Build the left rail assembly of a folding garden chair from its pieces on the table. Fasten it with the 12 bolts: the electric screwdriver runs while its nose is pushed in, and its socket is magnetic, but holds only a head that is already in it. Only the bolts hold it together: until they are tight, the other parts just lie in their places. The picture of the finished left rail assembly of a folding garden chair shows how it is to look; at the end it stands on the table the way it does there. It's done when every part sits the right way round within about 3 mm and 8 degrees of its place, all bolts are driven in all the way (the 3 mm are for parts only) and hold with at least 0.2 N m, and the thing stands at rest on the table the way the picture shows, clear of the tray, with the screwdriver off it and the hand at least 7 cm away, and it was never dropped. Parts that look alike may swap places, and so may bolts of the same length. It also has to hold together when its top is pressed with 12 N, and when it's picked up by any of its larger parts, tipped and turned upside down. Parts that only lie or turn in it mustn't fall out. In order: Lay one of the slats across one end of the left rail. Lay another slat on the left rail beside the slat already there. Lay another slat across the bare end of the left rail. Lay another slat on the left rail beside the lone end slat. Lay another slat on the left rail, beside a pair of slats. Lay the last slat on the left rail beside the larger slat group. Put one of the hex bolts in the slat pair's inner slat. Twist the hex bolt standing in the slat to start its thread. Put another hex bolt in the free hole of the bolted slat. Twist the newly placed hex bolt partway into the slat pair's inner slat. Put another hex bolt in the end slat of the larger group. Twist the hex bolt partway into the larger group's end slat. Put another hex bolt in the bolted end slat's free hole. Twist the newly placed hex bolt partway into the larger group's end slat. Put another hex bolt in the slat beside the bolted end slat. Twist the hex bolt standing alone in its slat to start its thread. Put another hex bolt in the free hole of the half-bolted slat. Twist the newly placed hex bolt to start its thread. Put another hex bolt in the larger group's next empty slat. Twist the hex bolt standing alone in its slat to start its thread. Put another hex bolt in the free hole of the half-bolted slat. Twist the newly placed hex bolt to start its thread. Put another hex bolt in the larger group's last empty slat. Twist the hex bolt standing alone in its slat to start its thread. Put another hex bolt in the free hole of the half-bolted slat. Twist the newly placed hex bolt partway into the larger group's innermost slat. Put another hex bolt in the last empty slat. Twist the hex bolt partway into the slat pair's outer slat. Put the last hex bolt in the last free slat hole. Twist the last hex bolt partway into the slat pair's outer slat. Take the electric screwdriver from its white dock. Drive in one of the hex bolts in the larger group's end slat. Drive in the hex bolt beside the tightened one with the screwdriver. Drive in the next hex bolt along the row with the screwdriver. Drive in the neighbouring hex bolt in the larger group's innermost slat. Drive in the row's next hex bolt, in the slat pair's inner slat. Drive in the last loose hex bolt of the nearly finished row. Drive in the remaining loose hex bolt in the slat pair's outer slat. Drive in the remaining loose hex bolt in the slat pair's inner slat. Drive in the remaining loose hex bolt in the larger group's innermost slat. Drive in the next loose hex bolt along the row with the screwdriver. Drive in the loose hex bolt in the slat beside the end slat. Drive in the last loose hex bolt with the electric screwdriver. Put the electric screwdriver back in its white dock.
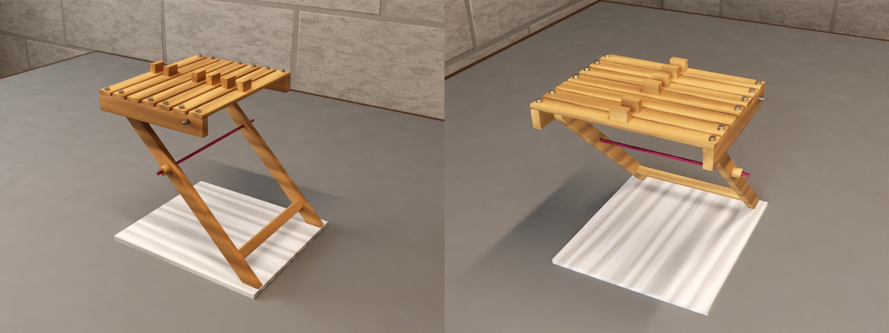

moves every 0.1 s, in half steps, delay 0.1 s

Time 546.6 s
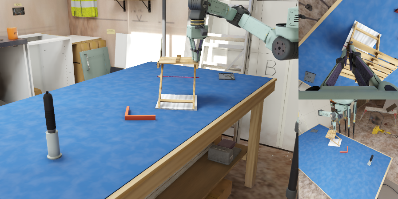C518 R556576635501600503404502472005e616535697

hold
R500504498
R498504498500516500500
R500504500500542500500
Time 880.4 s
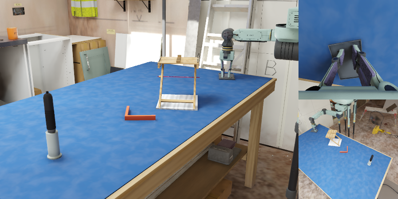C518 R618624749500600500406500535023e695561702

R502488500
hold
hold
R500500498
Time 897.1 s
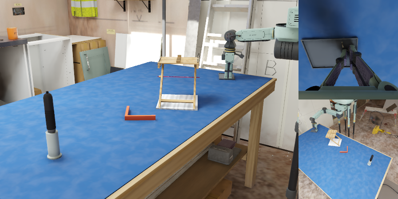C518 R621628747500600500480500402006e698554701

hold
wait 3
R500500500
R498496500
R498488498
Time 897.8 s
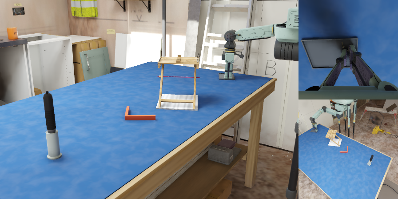C518 R621627747500600500480500402006e697552700

R496480496500496500500
R492472488498486498500
R482464476498476498500
R470456460500460500500
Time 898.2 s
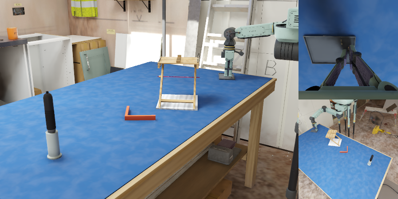C518 R619622745501600499489499401006e696549700

R458450444500446500500
R450448432498436500500
R444450430498432500500
R444448426498430500500
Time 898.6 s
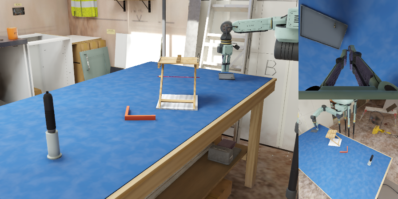C518 R609611731501600499533499406006e693543701

R448444424500432500500
R450442422500430500500e470484508
R448442426498430500500
R448446428498432500500
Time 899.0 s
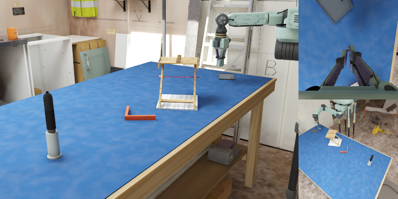C518 R598599716501600500575499434006e687539702

R448444428498430500500
R448444428498430500500
R450446430498432500500
R448450428500432500500
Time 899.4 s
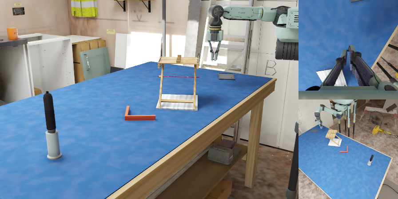C518 R587587701501600500598499479006e676535704

R444450424500430500500
R444450422500430500500
R446450424498430500500e424494506
R448456424498430502500
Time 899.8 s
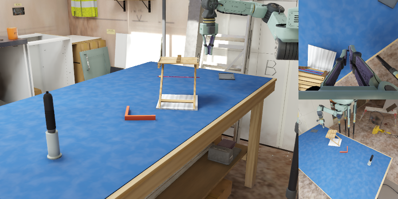C518 R575576684501600500595499531006e661532705

R448464424498432502500
R450476426500430500500
R448484428500430500500
R448492432500430500500
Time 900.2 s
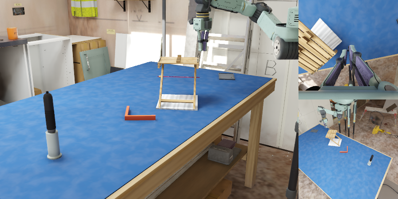C518 R564570669501600500568499573006e644532704

R448498430498430502500
R452502434498438502500
R456504440500446502500e430516482
R468502454500458502500
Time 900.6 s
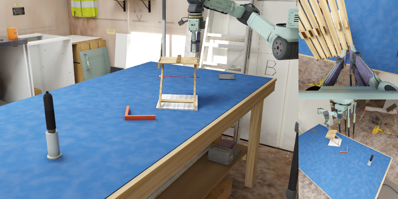C518 R554570655500600500527500596006e627534701

R482502470500472500500
R492500486500486500500
hold
hold
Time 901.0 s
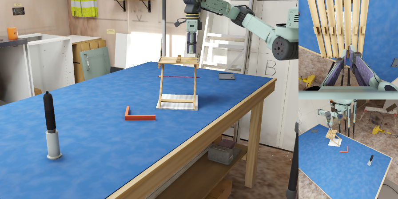C518 R551570651500600500514500599006e623535699

hold
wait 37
R500502502500496500500
R500504504500492500500e508490500
R500512506500486500500e516482500
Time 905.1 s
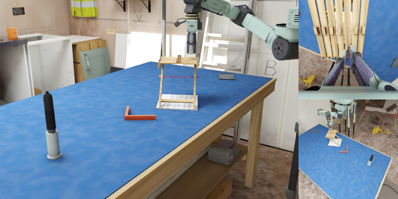C518 R551571651500600500513500599006e623534700

R500516510500480500500
R500520510500478500500
R500520510500482500500
R500516506500490502500
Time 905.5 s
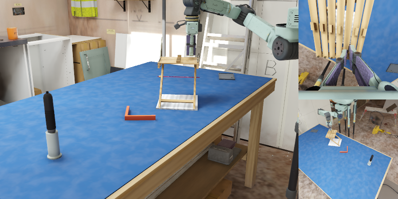C518 R551574653500600500499500600006e625535701

R500512502
R500508502500498500500
hold
R500502500
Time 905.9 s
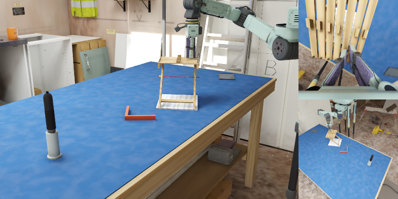C518 R551576654500600500496500600006e625536701

R500500500500500500515
R500500500500500500506
hold
hold
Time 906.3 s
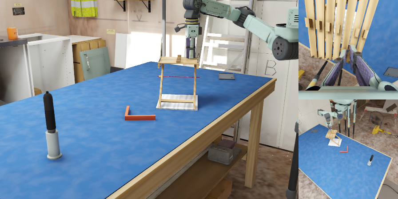C518 R551577654500600500495500600013e625536701

hold
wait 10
R500498500
R500496500
R500494500500498500500
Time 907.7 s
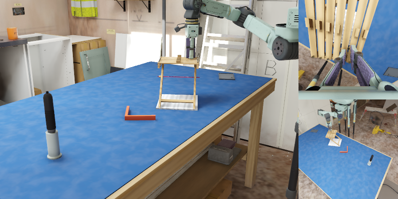C518 R551576654500600500495500600012e625536701

R500492500500494500500
R500490500500482500500
R500490502500468500500
R498494502500450500500e504484496
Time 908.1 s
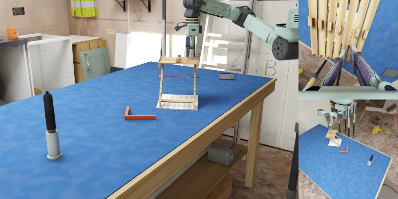C518 R551575654500600500490500599012e625536701

R496500504500432500500
R496500504500422500500
R496502504500418500500e498498498
R496502504502416500500e500486496
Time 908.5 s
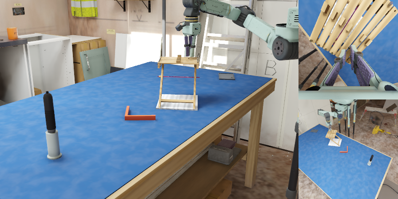C518 R551574654500600500446500584012e625537701

R496498504502414500500
R494500504500422500500e498494498
R494502504500432498500
R498498502500450500500e500496498
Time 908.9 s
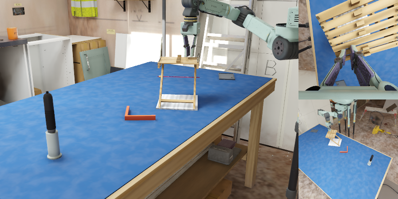C518 R549574655500600500408500539012e625535700

R498500502500468500500
R500500502500484500500
hold
hold
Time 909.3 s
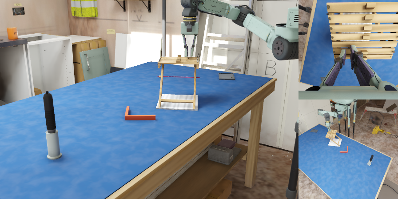C518 R549574656500600500401500514012e624535700

hold
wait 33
R500504500
R498506500502500500500
R498508500
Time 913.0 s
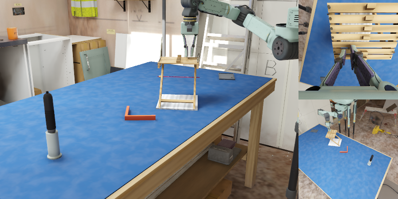C518 R549575656500600500401500514012e624535700

R498510500
R498510500
R498508500
hold
